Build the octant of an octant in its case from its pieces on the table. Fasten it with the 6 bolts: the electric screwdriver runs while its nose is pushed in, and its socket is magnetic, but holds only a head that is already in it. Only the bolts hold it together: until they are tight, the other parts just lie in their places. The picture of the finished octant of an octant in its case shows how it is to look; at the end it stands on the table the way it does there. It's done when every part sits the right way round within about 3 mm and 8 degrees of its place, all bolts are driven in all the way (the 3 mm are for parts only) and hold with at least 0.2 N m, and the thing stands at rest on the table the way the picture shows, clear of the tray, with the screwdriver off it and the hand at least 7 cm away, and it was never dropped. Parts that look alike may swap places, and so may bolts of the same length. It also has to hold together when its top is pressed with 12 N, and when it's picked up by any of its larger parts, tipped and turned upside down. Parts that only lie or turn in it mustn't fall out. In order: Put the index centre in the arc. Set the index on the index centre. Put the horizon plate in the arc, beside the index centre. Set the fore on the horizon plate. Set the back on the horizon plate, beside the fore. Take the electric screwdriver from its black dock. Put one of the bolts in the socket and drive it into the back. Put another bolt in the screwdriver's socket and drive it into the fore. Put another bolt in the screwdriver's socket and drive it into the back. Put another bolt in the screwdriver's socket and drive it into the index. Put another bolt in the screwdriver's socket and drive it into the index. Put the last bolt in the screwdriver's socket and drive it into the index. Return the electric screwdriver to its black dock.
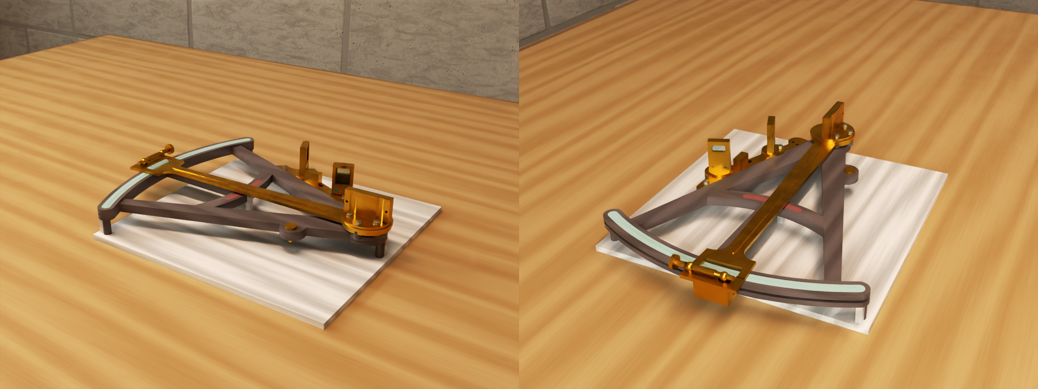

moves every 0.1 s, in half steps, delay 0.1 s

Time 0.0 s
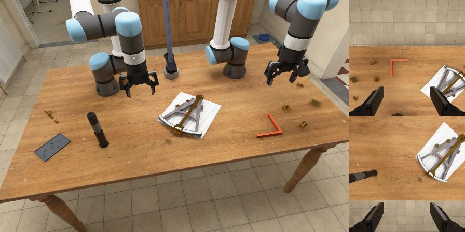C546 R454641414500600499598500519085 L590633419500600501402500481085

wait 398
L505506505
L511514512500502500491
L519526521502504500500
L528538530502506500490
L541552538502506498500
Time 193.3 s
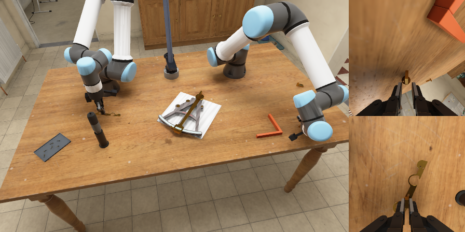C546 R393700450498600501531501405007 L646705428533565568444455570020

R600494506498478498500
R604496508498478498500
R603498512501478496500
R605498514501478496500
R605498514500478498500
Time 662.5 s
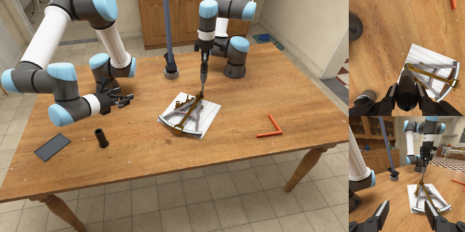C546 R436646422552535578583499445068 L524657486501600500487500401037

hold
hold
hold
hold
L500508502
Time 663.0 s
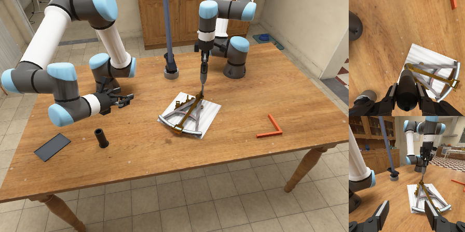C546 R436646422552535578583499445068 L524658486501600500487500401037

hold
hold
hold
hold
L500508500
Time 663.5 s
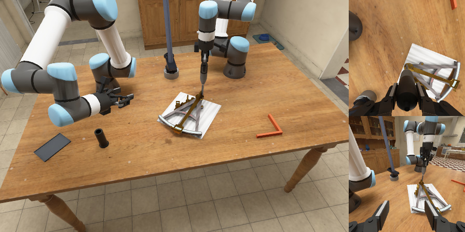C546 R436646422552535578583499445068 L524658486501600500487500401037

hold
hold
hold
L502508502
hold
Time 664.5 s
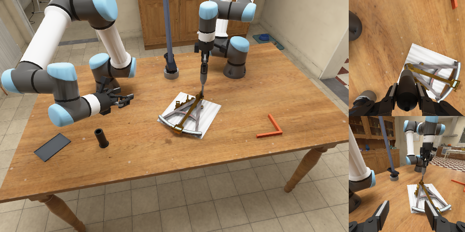C546 R436646422552535578583499445068 L524659486501600500487500401037

hold
L500508500
hold
hold
L500508502
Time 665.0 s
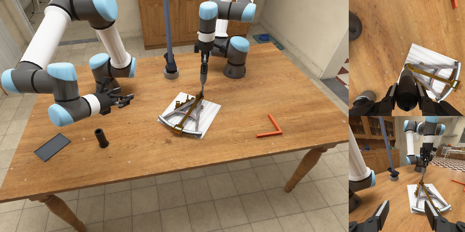C546 R436646422552535578583499445068 L524659486501600500487500401037

hold
hold
hold
hold
L500508500
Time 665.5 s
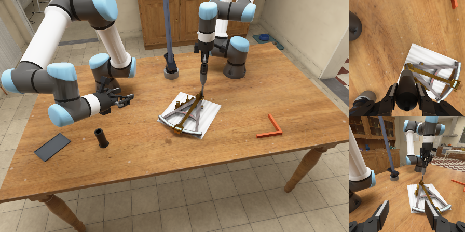C546 R436646422552535578583499445068 L524659486501600500487500401037

hold
hold
hold
hold
hold
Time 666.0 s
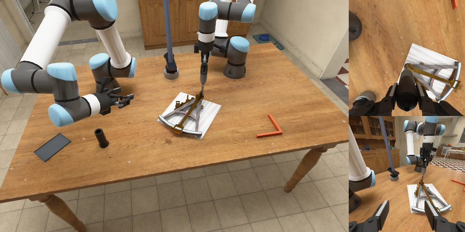C546 R436646422552535578583499445068 L524659486501600500487500401037

hold
hold
L500508502
hold
hold
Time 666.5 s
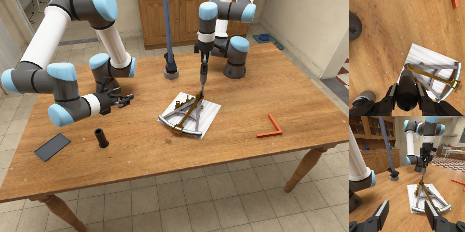C546 R436646422552535578583499445068 L524659486501600500487500401037

hold
L500508500
hold
hold
hold
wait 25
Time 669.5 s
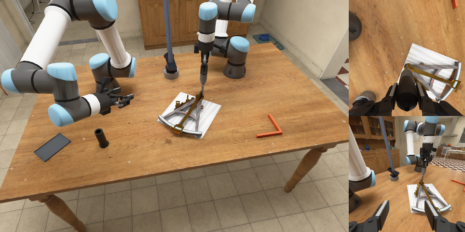C546 R436646422552535578583499445068 L524659486501600500487500401037

hold
hold
hold
L500502502
L500498502
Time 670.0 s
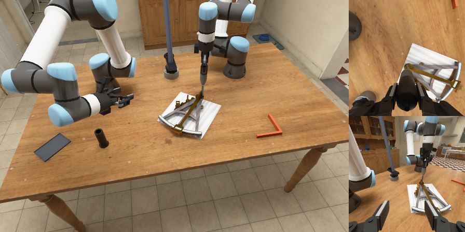C546 R436646422552535578583499445068 L524659486501600500487500401037

L502490500
L502484498
L501482492
L502486486
L502494482
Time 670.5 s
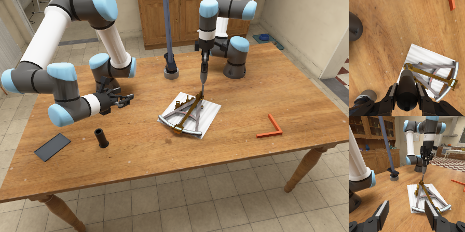C546 R436646422552535578583499445068 L524656485501600500487500401037

L502500482
L502502488
L501500494
hold
hold
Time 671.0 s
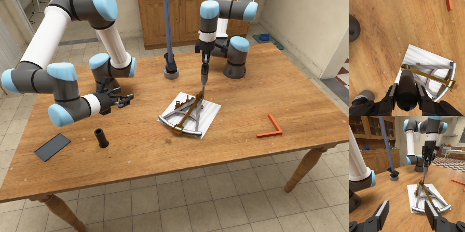C546 R436646422552535578583499445068 L525657482501600500487500401037

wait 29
L500500500
hold
L500500500
hold
hold
hold
hold
hold
hold
hold
hold
hold
hold
hold
hold
hold
hold
hold
hold
hold
hold
hold
hold
hold
hold
hold
hold
hold
hold
hold
L500500500
L500504500
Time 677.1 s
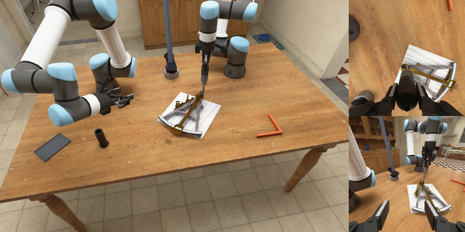C546 R436646422552535578583499445068 L525657482501600500487500401037

L500506500
L500506500
L500508500
hold
hold
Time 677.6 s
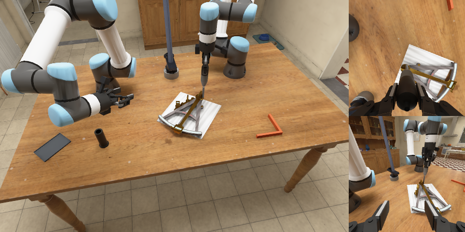C546 R436646422552535578583499445068 L525658482501600500487500401037

hold
L500504500
L500506500
hold
hold
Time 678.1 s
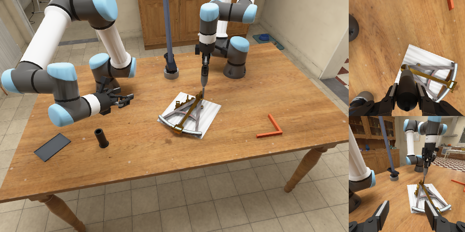C546 R436646422552535578583499445068 L525659482501600500487500401037

hold
hold
hold
L500506500
hold
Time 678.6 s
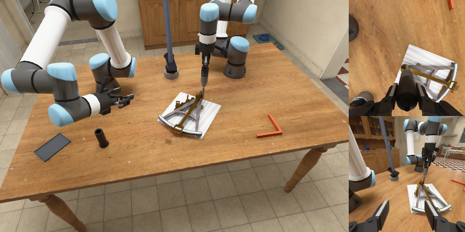C546 R436646422552535578583499445068 L525659482501600500487500401037

hold
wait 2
L500506502
L500502502
L500494500
L500486500
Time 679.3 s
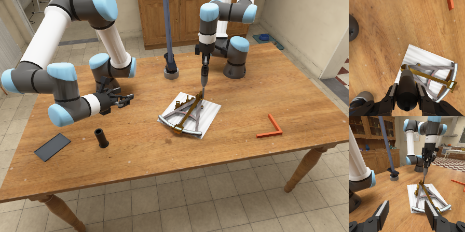C546 R436646422552535578583499445068 L525659482501600500487500401037

L500478502
L498464502
L496458497500502500500
L487458490500510500500
L476464485500518500500
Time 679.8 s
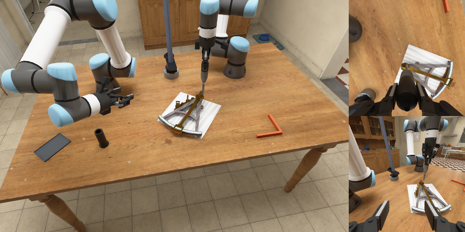C546 R436646422552535578583499445068 L524651482501600499486500401037

L461474477500526500500
L448480467500536500500
L439484459500542500500
L432488454500546500500
L428490454500550502500
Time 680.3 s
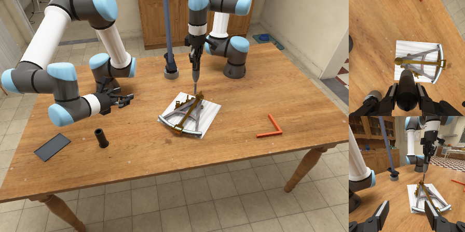C546 R436646422552535578583499445068 L511645473501600499455500411037

L426490454502552502500
L426488454500550502500
L425488456500550502500
L425486456500550502500
L427488456500548500500
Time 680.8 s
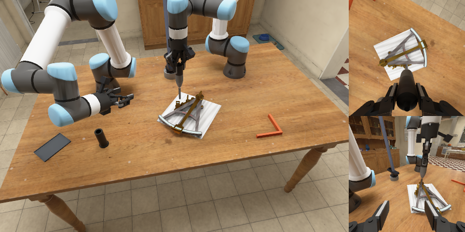C546 R436646422552535578583499445068 L490642460501600500418500442037

L425488456500550502500
L424488451500550502500
L426488454500550502500
L428490454500550500500
L429490456498550502500
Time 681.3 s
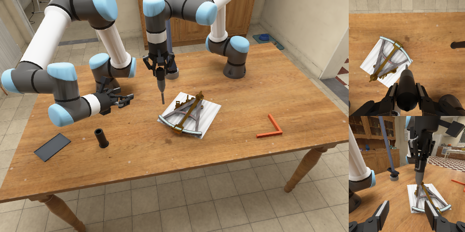C546 R436646422552535578583499445068 L469640448500600500401500487037

L430492454500550502500
L430492454500548502500
L431492456500546500500
L439490459498542500500
L452492467500534502500
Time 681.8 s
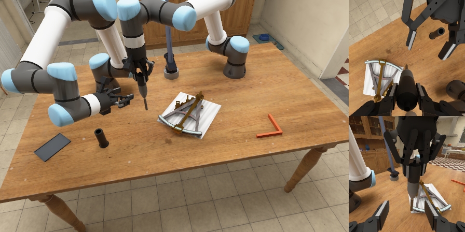C546 R436646422552535578583499445068 L450637435500600500405500533037

L465492477500524502500
L478494485500514500500
L489496490500508500500
hold
L500498500
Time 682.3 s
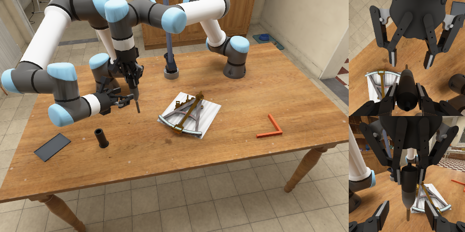C546 R436646422552535578583499445068 L443636430500600501413500548037

hold
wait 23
R505504505
R515508512502500500500
R522512519
R523514525502502498500
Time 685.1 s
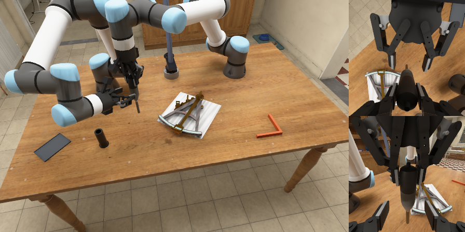C546 R438647424552534578583500445068 L443636430500600501412499548037

R523512527
R519510525500500500500
R513508520
hold
hold
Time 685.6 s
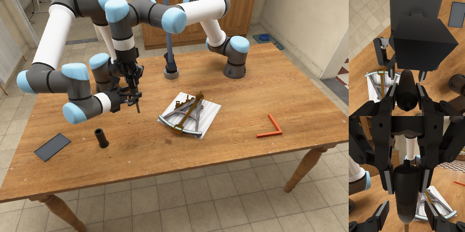C546 R443650430552533579583500445068 L443636430500600501412499548037

hold
hold
R500500502500500500484
R503502506
R507504511
R507504511
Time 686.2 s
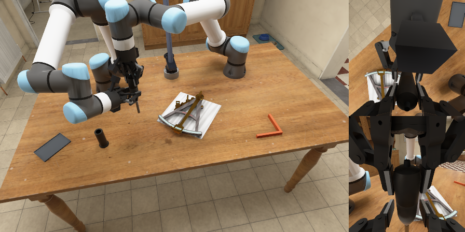C546 R443650431552533578583500444053 L443636430500600501412499548037

R505502509500500502460
R503500505498500502460
R502500500498500500463
hold
hold
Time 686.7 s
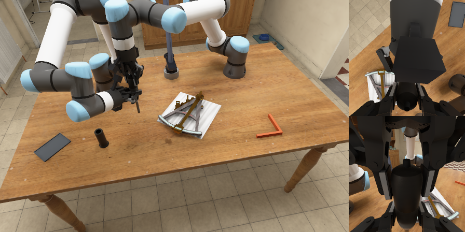C546 R444651433552534578583500445037 L443636431500600500412500548037

hold
hold
hold
hold
hold
hold
R500500502500500500500
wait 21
L500500498498500502531
hold
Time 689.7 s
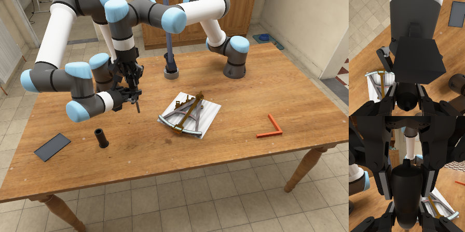C546 R444651433552534578583500445037 L443636431500600501412500548037

L500500500500500500500
hold
L500500502
L500494502
L500486500
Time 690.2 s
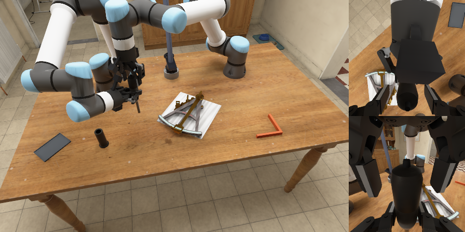C546 R444651433552534578583500445037 L443636430500600500412500548068

L498474498
R498498498 L498464498
R493498495500502500500 L502452502
R483498490500504500500 L506448503
R468498484500506500500 L514456504500498500500
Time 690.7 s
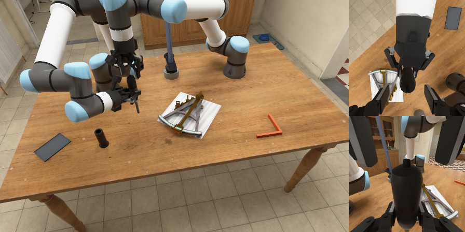C546 R443651432553534578583500444037 L443626431499600500412500548068

R453498477500508500500 L527472506502494500504
R438498469498510500500 L545488512502490500500
R428498464498510500500 L561506514500488498500
R421496459500512500500 L576522516500486500500
R417494458500512502500 L586534518500484500500
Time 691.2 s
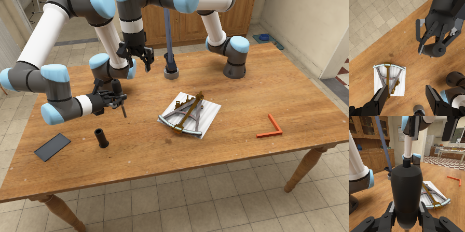C546 R427650424560534572577499436037 L455623433500600500409500541072

R417494460500514502500 L588534520498482500500
R421496461500512500500 L586532522498482500500
R426502464500510500500 L588534520500482500500
R438506467500510500500 L588536518500484498500
R455508476500508500500 L588534518500484498500
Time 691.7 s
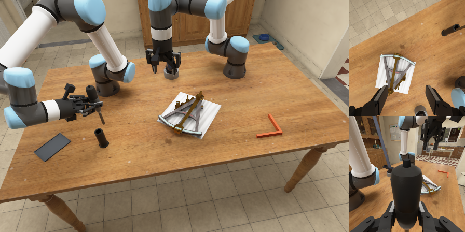C546 R405650413568535564569499427037 L479633438499600500403499525072

R470508486500504500500 L586532520498482500504
R485508494 L588532520498482500500
R494508497 L590532520500484498500
R500504500 L590534518500484498500
L590538518500482498500
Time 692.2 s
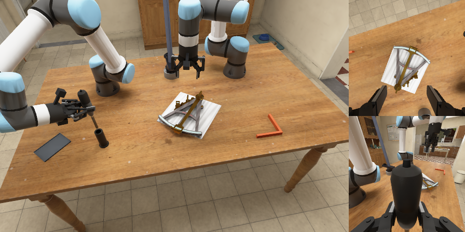C546 R399652410570535562566499425037 L504642444499600500400499509076

L588538520500482498500
L586534520500482498500
L588534518500482498500
L590536518500484498500
L590534518500484498500
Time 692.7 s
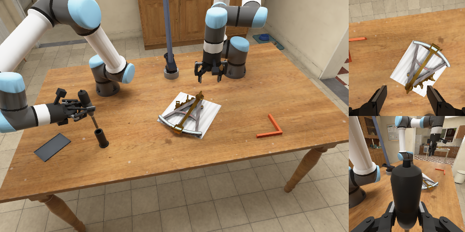C546 R400652410570535562566499425037 L529652449499600500400499492076

L590536518500482498500
L588536518500482498500
L588534518498484498500
L586532518498484498500
L584532518500484498500
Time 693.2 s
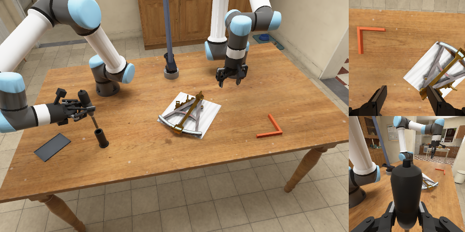C546 R400652410570535562566499425037 L553662454499600500403499476076

L573526516500486498500
L555520513500488498500
L537514507500492498500
L524508503
hold
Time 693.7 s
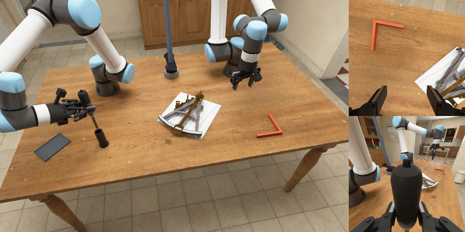C546 R400652410570535562566499425037 L569668458499600500406499465076

L502500500
hold
R500500500500502500500
hold
hold
hold
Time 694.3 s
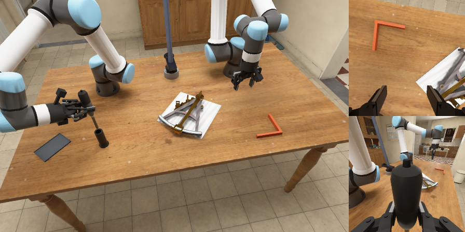C546 R400653410571535561566499425037 L570669458500600500406500465076

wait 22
R500500500
R498506498
R498518498500500502500
R498532500
R498542500
R498548500
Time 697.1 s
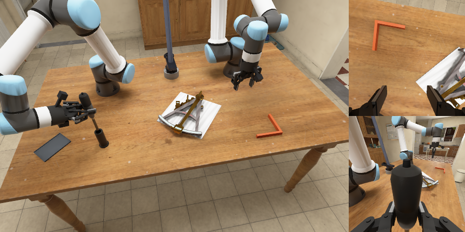C546 R399657410570536561566500425037 L570669458500600500406500465076

R500550500
R500552498
R500552500
R500550500
R500544500
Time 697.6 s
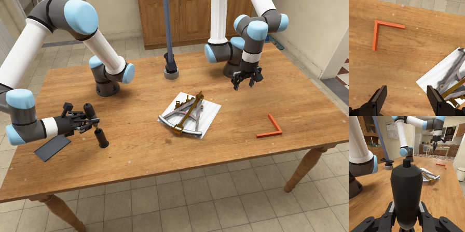C546 R399671410570536562566500425037 L570669458500600500406500465076

R500536500
R500528500
R500518500
R500512500
R500508500
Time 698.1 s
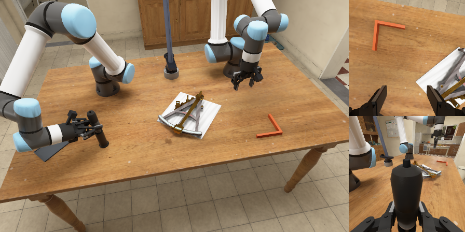C546 R399681410570536561566500425037 L570669458500600500406500465076

R500506500500500500525
hold
hold
hold
hold
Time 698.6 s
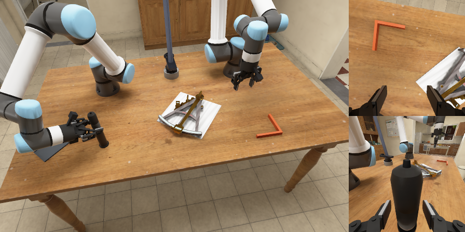C546 R399682410570536561566500425062 L570669458500600500406500465076

hold
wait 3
R498500498500500500505
R495498495
R491494493
R482490485
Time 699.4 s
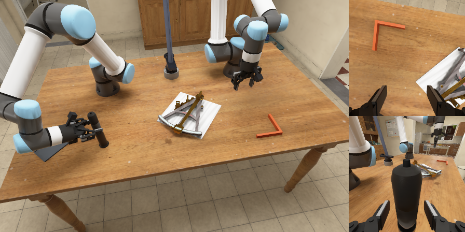C546 R398682410570536561566500425067 L570669458500600500406500465076

R473486476500500500504
R466482469
R462480467500500500503
R464484469
R469486476
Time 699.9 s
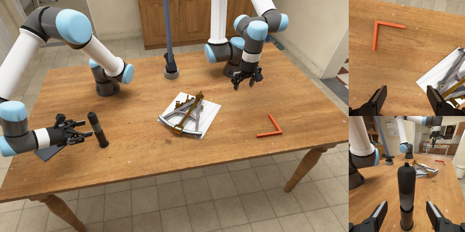C546 R391678403570537561566500425074 L570669458500600500406500465076

R478490483
R487494488
R495498495
R498500500502500498504
hold
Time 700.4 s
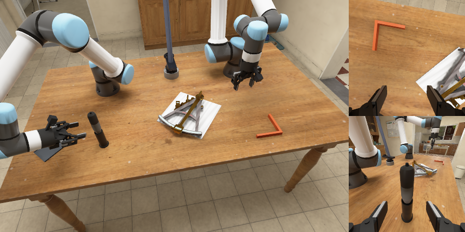C546 R386676399570536561566500425074 L570669458500600500406500465076

R500500500500500500500
hold
R500500500500500500497
hold
hold
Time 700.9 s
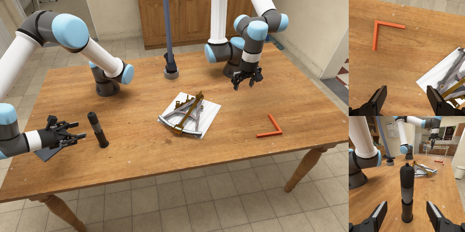C546 R386676399570535562566500425075 L570669458500600500406500465076

hold
hold
hold
hold
hold
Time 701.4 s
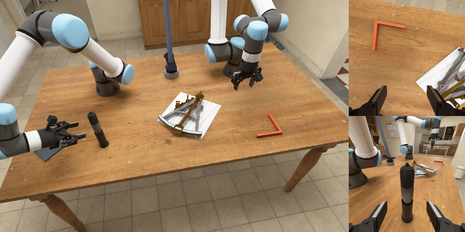C546 R386676399570535562566500425075 L570669458500600500406500465076

hold
hold
hold
hold
hold
